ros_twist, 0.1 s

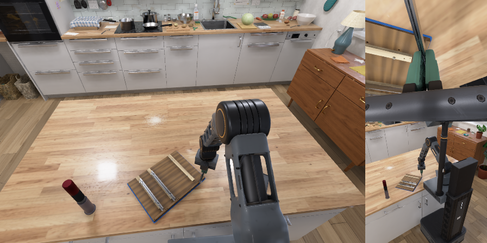R 486 21 83, 0 0 -100, -42 -91 0, 4. Base. Camera 23 161 829, 73 -5 -68, -7 -100 0

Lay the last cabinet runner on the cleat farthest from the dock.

twist: {linear: {x: 0.011, y: 0.048, z: 0.013}, angular: {x: 0.00, y: 0.01, z: 1.36}}
gripper: {position: 0.000}
cmd_vel: {linear: {x: 0.000, y: 0.000}, angular: {z: 0.00}}
